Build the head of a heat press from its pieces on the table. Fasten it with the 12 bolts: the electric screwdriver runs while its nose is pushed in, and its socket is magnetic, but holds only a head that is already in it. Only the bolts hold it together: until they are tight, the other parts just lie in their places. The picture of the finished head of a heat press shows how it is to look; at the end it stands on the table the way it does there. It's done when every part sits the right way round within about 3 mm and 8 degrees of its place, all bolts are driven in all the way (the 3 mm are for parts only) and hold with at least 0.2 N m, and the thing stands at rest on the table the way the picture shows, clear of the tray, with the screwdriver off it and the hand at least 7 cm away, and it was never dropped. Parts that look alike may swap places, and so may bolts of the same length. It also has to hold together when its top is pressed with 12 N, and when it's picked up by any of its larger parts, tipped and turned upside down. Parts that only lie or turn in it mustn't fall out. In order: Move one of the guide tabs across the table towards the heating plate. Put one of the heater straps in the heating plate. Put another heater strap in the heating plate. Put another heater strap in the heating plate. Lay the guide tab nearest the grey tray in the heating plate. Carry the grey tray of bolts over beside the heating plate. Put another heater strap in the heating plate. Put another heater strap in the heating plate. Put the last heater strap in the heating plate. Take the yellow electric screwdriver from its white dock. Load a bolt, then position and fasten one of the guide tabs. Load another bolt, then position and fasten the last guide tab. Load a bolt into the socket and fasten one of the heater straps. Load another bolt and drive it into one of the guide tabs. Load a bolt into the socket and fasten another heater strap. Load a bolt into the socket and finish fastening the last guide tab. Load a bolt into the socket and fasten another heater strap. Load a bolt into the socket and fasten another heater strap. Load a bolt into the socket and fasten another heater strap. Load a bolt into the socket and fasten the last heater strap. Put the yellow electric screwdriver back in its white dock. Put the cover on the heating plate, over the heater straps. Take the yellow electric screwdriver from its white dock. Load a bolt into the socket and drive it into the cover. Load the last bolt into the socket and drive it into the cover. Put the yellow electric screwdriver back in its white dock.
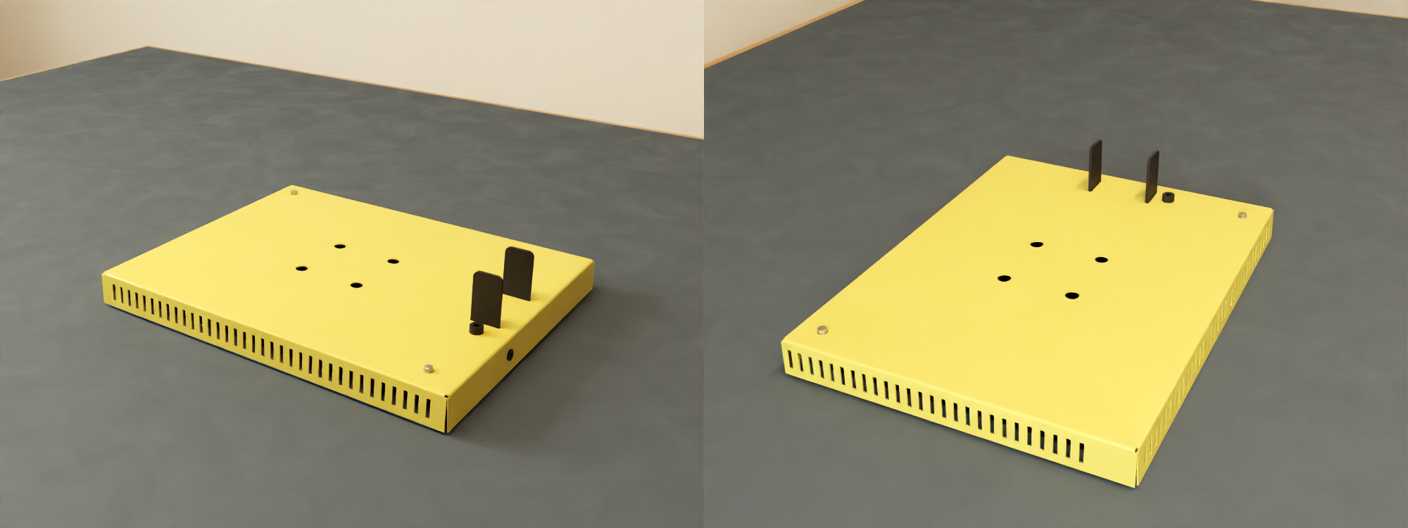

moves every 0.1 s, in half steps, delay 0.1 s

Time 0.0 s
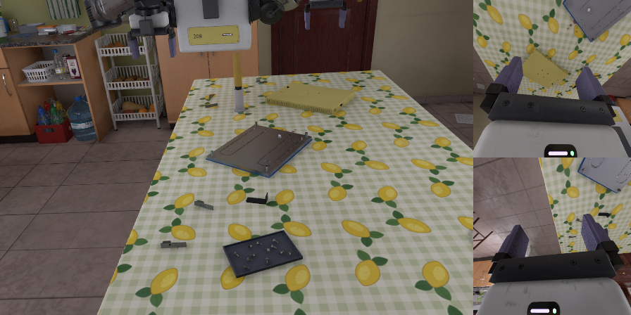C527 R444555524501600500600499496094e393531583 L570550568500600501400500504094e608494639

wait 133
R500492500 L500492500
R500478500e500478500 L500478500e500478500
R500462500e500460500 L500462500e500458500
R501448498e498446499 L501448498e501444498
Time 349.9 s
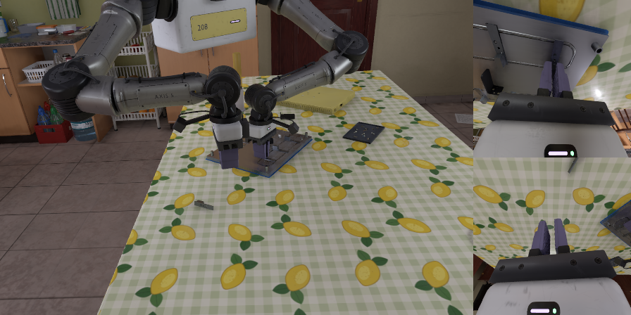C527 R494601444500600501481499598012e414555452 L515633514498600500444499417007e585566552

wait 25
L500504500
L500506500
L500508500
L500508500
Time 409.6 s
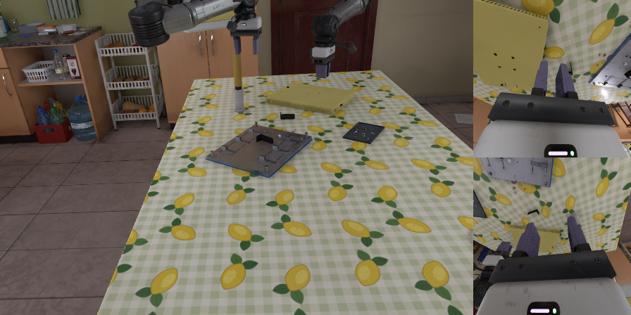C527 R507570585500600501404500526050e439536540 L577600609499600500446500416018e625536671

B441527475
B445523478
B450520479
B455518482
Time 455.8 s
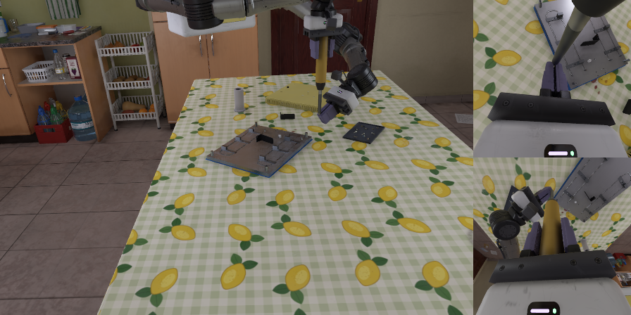C527 R561564532500600500402500479031e480525529 L564613533426556463454499589002e602573631

R503500499500528500500
R502502501500526500500
R500502500500526500500
R500502500500526500500
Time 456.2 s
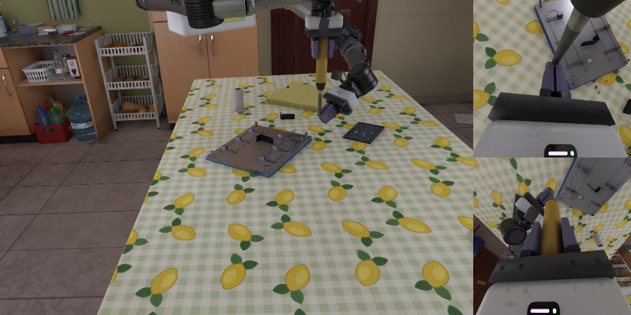C527 R561564532499600501400499501031e480524529 L564613533426556463454499589002e602572631

R500502500500526500500
R500500500500528500500
R500500500500528500500
R500500500500526500500
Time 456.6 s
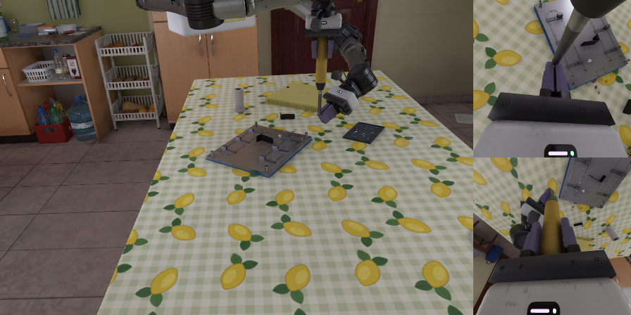C527 R561564532500600501402500521031e480525529 L564613533426556462454500589002e602572631

R502500501500526500500
R502500501500526500500
R502498501500526500500
R501498498500526500500
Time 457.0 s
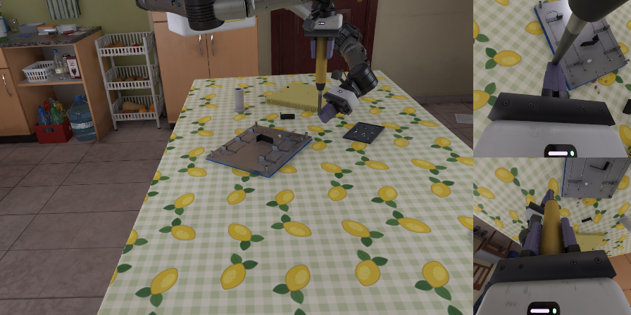C527 R561564532500600500408500539031e481525529 L564613533426556462454500589000e602572631

R501498498501526498500e498496499
R501498498501526498500
R500498500500528500500
R502500501500526500500
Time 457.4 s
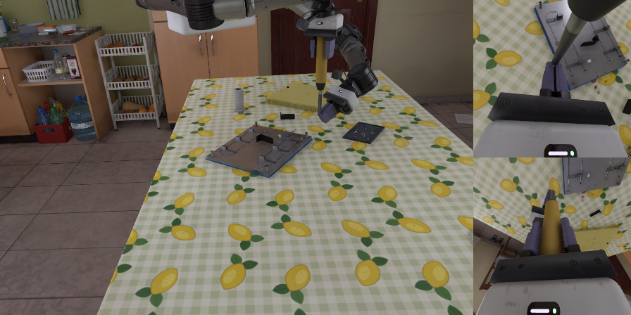C527 R561564532500600501417500556031e480525529 L564613533426556462454500589002e602572631

R502498501500516500500 L500500500
hold
R501498498501502498500
hold
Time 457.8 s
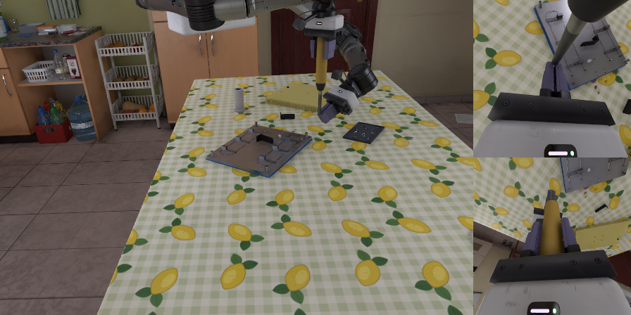C527 R561564532500600501423499564031e481526529 L564613533426556462454500589002e602572631

hold
hold
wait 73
L500500500500500500515
L500500500500500500509
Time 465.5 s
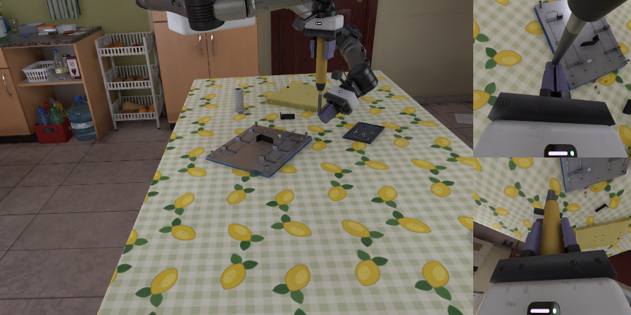C527 R561564532500600501424499565031e481526529 L564613533426556462454500589002e602572631

hold
hold
R500496500
R500492500
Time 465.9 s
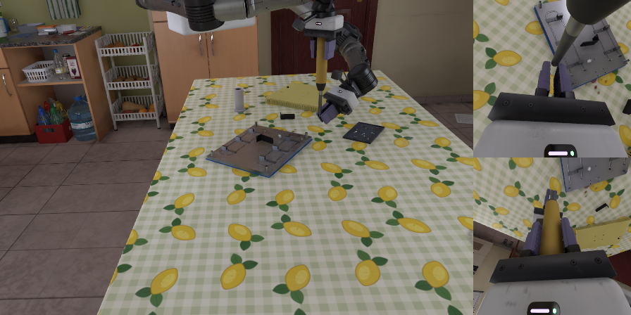C527 R561564532501600501424500564031e481526529 L564613533426556462454500589011e602572631

R500486500 L502500501
R500480500 L510498503
R498474499 L516496508
R490476497 L520494510504498500500
